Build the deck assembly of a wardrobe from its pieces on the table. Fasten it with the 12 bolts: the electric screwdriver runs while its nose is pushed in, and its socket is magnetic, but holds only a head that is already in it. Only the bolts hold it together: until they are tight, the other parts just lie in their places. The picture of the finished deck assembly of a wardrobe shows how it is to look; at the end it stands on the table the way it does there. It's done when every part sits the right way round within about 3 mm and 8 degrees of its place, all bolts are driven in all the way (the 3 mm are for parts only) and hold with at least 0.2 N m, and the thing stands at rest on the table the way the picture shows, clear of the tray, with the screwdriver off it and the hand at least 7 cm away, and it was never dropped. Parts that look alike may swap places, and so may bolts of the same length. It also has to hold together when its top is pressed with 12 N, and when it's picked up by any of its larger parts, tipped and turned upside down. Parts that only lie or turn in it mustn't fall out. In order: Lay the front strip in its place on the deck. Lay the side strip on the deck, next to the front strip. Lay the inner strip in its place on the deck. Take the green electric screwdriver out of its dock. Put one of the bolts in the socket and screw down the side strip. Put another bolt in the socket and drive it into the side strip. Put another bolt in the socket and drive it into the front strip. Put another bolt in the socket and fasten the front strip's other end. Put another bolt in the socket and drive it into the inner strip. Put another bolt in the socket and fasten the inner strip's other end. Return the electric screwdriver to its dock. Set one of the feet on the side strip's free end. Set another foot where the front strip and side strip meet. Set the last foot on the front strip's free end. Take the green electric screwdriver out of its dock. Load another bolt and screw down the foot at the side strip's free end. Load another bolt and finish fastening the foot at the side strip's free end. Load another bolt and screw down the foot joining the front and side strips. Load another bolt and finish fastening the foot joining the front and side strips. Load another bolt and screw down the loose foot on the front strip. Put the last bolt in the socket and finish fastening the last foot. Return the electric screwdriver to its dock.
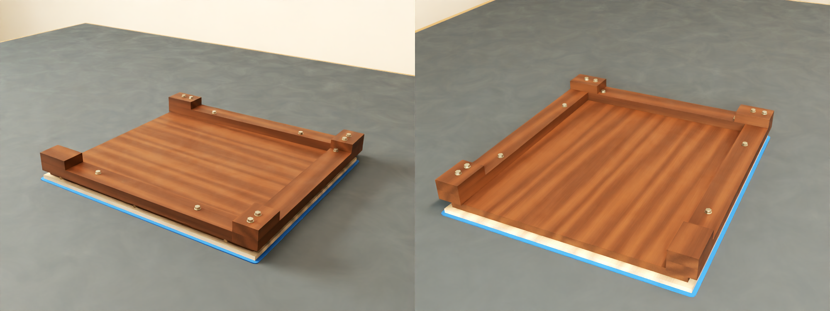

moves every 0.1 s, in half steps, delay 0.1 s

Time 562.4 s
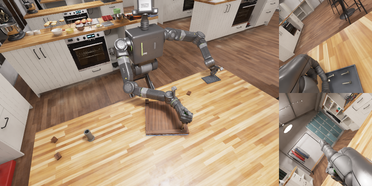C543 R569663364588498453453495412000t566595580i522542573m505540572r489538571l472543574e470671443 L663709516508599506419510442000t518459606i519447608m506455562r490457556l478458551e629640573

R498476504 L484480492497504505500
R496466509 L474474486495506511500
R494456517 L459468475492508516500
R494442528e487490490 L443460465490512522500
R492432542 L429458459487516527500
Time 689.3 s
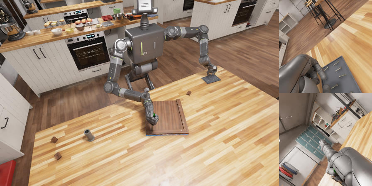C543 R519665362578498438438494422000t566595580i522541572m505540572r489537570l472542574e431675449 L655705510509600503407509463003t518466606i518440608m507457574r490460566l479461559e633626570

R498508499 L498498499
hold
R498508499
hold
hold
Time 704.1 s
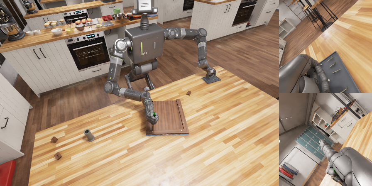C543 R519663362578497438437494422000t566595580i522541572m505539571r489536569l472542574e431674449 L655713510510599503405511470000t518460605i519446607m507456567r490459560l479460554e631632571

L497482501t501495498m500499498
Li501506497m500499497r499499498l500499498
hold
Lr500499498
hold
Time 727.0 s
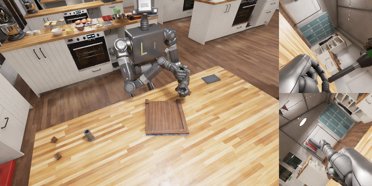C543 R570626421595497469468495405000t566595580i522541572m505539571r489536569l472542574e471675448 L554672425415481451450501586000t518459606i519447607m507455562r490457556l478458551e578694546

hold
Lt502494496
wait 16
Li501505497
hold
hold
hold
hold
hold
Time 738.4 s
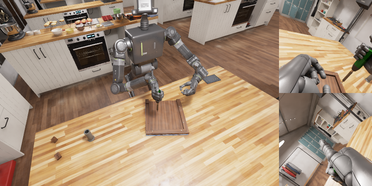C543 R528645389577497436436494423000t566595580i522541572m505539571r489536569l472542574e441684457 L556668419410542488488503599005t517468606i518438608m506456574r490460566l479461559e610671524

R428536447500520500500 L428554447522484486500
R431538453502518501500 L428554447522482486500
R448540465502514501500 L428554447522482486500
R466540478 L430550446523482484500
R484532491500504500500 L434550448522484486500
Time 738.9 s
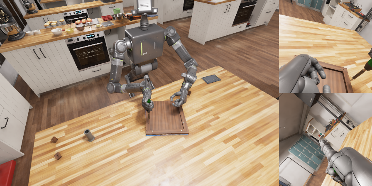C543 R512654377568496426426494433000t566595580i522541572m505539571r489536569l472542574e433684460 L540681406417554486475486596005t517468606i518438608m506456574r490460566l479461559e601671509

R493522497 L437550449520484485500
R499510502 L452542460517488488500
R501502503 L466528473512490492500
L486512487506494496500
hold
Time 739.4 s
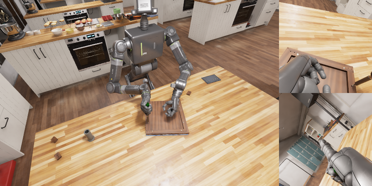C543 R510659376567496426425495434000t566595580i522541572m505539571r489536569l472542574e432685462 L528692395424563487464475590005t517468606i518438608m506456574r490460566l479461559e587671496

hold
hold
hold
L499498502
hold
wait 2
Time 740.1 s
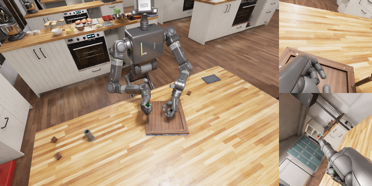C543 R510659376567496426425495434000t566595580i522541572m505539571r489536569l472542574e432685462 L527692395424564487463475590005t517468606i518438608m506456574r490460566l479461559e586670495

hold
hold
hold
hold
hold
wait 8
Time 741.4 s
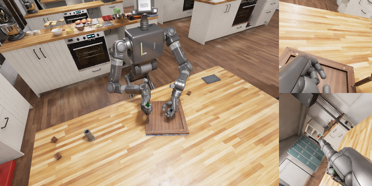C543 R510659376567496425425495434000t566595580i522541572m505539571r489536569l472542574e432685462 L527692395424564487463475590005t517468606i518438608m506456574r490460566l479461559e586670495

hold
hold
hold
hold
hold
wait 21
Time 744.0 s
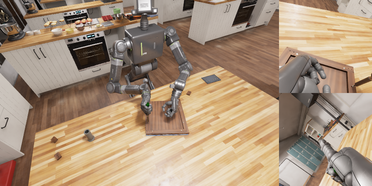C543 R510659376567496426425495434000t566595580i522541572m505539571r489536569l472542574e432685462 L527692395424564487463475590005t517468606i518438608m506456574r490460566l479461559e586670495

hold
hold
hold
hold
hold
hold
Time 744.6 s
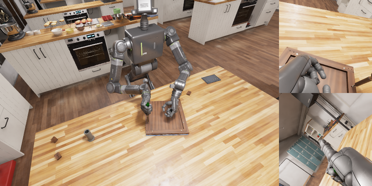C543 R510659376567496425425495434000t566595580i522541572m505539571r489536569l472542574e432685462 L527692395424564487463475590005t517468606i518438608m506456574r490460566l479461559e586670495

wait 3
R501498503
R501500503
R501504503
R501504503
R501504503
R501504503
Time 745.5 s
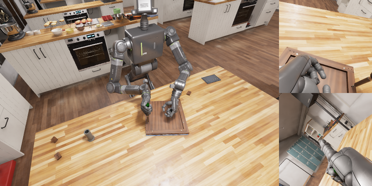C543 R510660376567496425425495434000t566595580i522541572m505539571r489536569l472542574e432685463 L527692395424564487463475590005t517468606i518438608m506456574r490460566l479461559e586670495

R501506503
R501506503
R501506503
R501506503
R501508503
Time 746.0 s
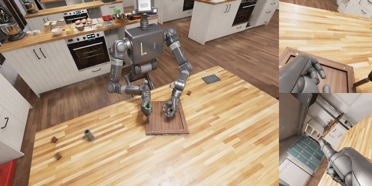C543 R510662376567496425425495434000t566595580i522541572m505539571r489536569l472542574e432685463 L527692395424564486463475590005t517468606i518438608m506456574r490460566l479461559e586670495

R501508503
R501508503
R501508503
R501496503
hold
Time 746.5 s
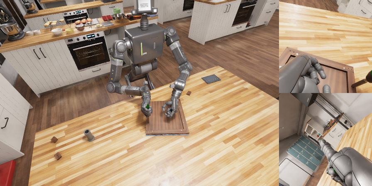C543 R510664376567496426425495434000t566595580i522541572m505539571r489536569l472542574e432686464 L527692395424564486463475590005t517468606i518438608m506456574r490460566l479461559e586670495

hold
hold
hold
hold
hold
hold
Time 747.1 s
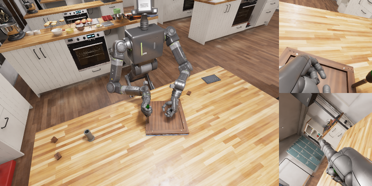C543 R510664376567496425425495434000t566595580i522541572m505539571r489536569l472542574e432686464 L527692395424564487463475590005t517468606i518438608m506456574r490460566l479461559e586670495

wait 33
Lt500499500i500502500
R501500503 L510498511501496498500t500498499i500503499r500500499
R502502501 L523500522503492497500t501496498i501505498m500500498r500500497l500500498
R501504503 L545502541509484495500t501493497i501507497m500500497l501500497
R501506503 L563504555511478494500t500500501i500499501m500500501r500500501l500500501
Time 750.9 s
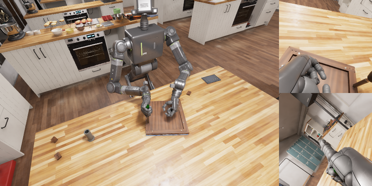C543 R510664376567496425425495434000t566595580i522541572m505539571r489536569l472542573e432686464 L529692397425565485461475589002t517466606i518441607m506456574r490460565l479461559e587671497

L577504568514472493500m500500502l500500502
R501506503 L582502575515470491500i499496502l500500502
R499508502 L588504578518468490500e550504558
Ri500501496 L588506576518468490500t500501500
L586506571518468490500
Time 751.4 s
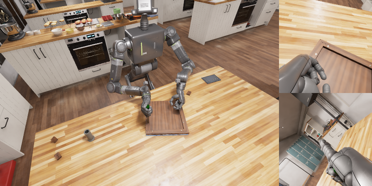C543 R510664376567497426425494434000t566595580i522541572m505539571r489536569l472542574e432686464 L547693412434571477441469574002t517466607i518440608m506456574r490460566l479461560e597674510

L584506571518468490500
R499506502 L584506571518468490500
R501506503 L584506571518468490500e538490551
L586506571518468490500
R500506500 L588506571518468490500
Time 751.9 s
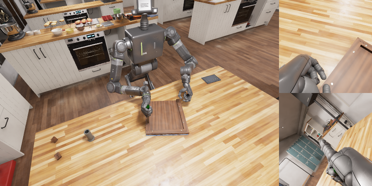C543 R510664376567497426425494434000t566595580i522541572m505539571r489536569l472542574e432686464 L567696428446579471421465551003t517466606i518440608m506456574r490460566l479461560e607674523

R500506500 L587508573519468491500
L585508574519468491500
R499506502 L584508571518470490500e532478550
L585508570518468490500
L585508570518468490500
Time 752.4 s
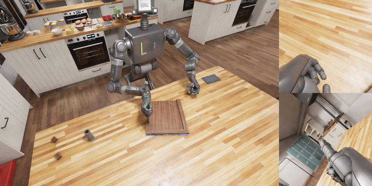C543 R511665376567497426426494434000t566595580i522541572m505539571r489536569l472542574e432686464 L589698445460587470409466524003t517466606i518440608m506456574r490460566l479461560e614670535

L584506571518468490500
R497508501 L586504572518468490500
L584502571518468490500e526470545
R498508499 L586502572518468490500
L586502572518468490500
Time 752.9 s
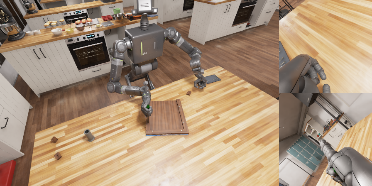C543 R511665376567497426426494433000t566595580i522541572m505539571r489536569l472542574e432686464 L610700462475593474404472494003t517466606i518440608m506456574r490460566l479461560e620665547

R498508499 L586504571518468490500
L585506570518468490500
L586508571518468490500
L587506569518468490500e514466531
L585508568518468490500
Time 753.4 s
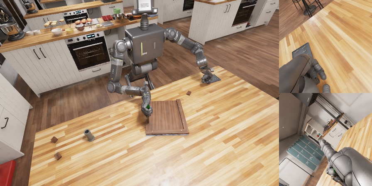C543 R511665376567497426426494433000t566595580i522541572m505539571r489536569l472542574e432686464 L631701479488598482408482466003t517466606i518440608m506456574r490460566l479461560e625658557

R498508499 L584508567518468490500
L581508568518468490500
L584506567518468490500
L583504564516470490500
L578502560516470490500
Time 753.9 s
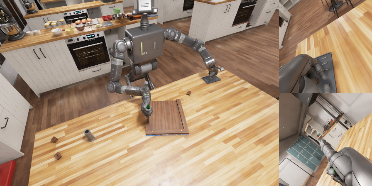C543 R511665376567497426426494434000t566595580i522541572m505539571r489536569l472542574e432686464 L652704496498600494419495441003t517466606i518440608m506456574r490460566l479461560e627652562

R496508498 L561502550513476491500
L543500535510482493500
L520500518
R497508501 L508498506
hold
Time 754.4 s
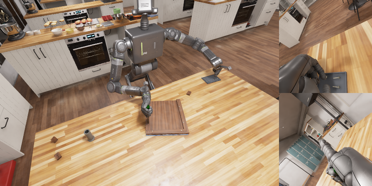C543 R511665376567497426426494434000t566595580i522541572m505539571r489536569l472542574e432686464 L666705507504600504431505428003t517466606i518440608m506456574r490460566l479461560e628650563

hold
hold
hold
R500508500
hold
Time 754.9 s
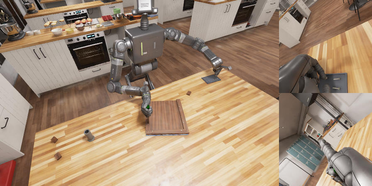C543 R511665376567497426425494434000t566595580i522541572m505539571r489536569l472542574e432686465 L667705507504600504431505428003t517466606i518440608m506456574r490460566l479461560e628650563

hold
hold
R498508499
hold
hold
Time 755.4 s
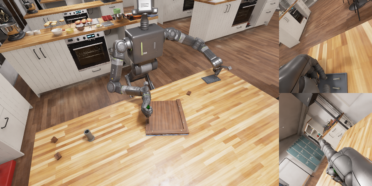C543 R511665376567497426425494434000t566595580i522541572m505539571r489536569l472542574e432686465 L667705507504600504431505428003t517466606i518440608m506456574r490460566l479461560e628650563

hold
R496508500
hold
hold
hold
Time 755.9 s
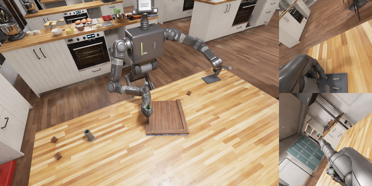C543 R511666376567497426425494434000t566595580i522541572m505539571r489536569l472542574e432686465 L667705507504600504431505428003t517466606i518440608m506456574r490460566l479461560e628650563

R498508499
hold
hold
hold
R498508499
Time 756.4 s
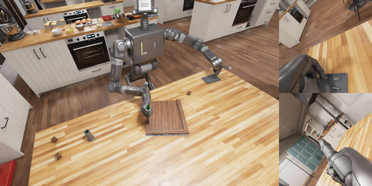C543 R511666376567497425425494434000t566595580i522541572m505539571r489536569l472542574e432686465 L667705507504600504431505428003t517466606i518440608m506456574r490460566l479461560e628650563

hold
hold
hold
hold
hold
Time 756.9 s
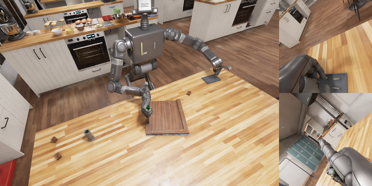C543 R511666376567497425425494434000t566595580i522541572m505539571r489536569l472542574e432686465 L667705507504600504431505428003t517466606i518440608m506456574r490460566l479461560e628650563

Ri500501495m500502495r499501496l500500498
hold
hold
Rr500501496
hold
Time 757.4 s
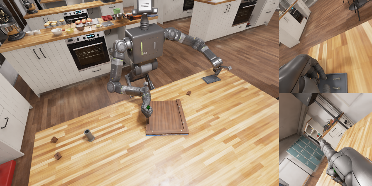C543 R511666376567497426425494434000t566595580i522540571m505538571r488536569l472541573e432686465 L667705507504600504431505428003t517466606i518440608m506456574r490460566l479461560e628650563

hold
hold
hold
hold
hold
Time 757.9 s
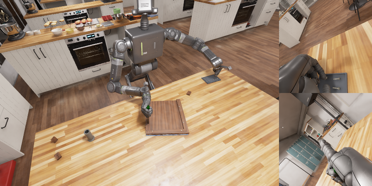C543 R511666376567497425425494434000t566595580i522540571m505538571r489536569l472541573e432686465 L667705507504600504431505428003t517466606i518440608m506456574r490460566l479461560e628650563

hold
hold
hold
hold
hold
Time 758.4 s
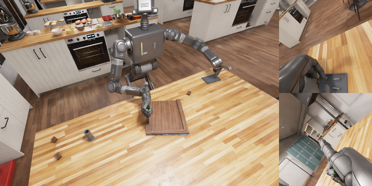C543 R511666376567497425425494434000t566595580i522540571m505538571r489536569l472541573e432686465 L667705507504600504431505428003t517466606i518440608m506456574r490460566l479461560e628650563

hold
hold
hold
hold
hold
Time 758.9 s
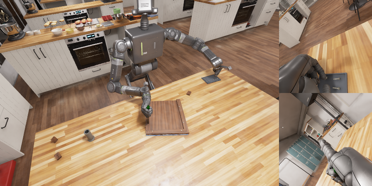C543 R511666376567497425425494434000t566595580i522540571m505538571r489536569l472541573e432686465 L667705507504600504431505428003t517466606i518440608m506456574r490460566l479461560e628650563

hold
hold
hold
hold
hold
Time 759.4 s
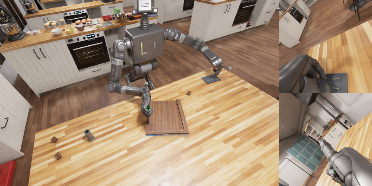C543 R511666376567497425425494434000t566595580i522540571m505538571r489536569l472541573e432686465 L667705507504600504431505428003t517466606i518440608m506456574r490460566l479461560e628650563

hold
hold
hold
hold
hold
